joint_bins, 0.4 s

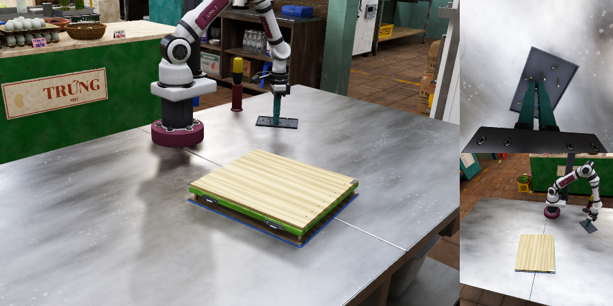R joints -70 41 113 -8 30 11, 124 348 15, 0 1 -100, -79 62 0, 6. Camera 1113 -875 559, -65 65 -40, 70 71 2

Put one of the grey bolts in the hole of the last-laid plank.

135 114 129 110 148 114 0
